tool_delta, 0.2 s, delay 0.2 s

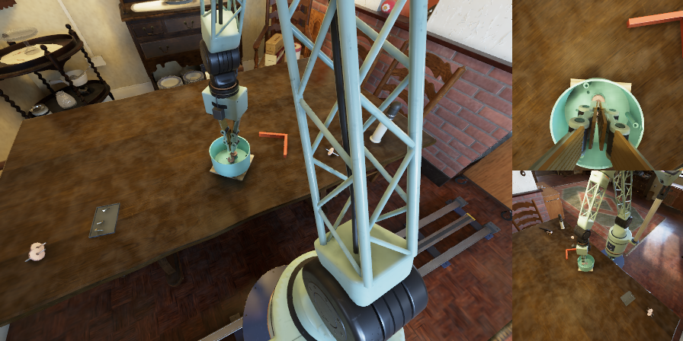R -96 582 577, 0 100 0, 92 0 -39, 3. Base. Camera 670, 0 79 61, 100 0 0

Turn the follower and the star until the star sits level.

R501497500500500559497
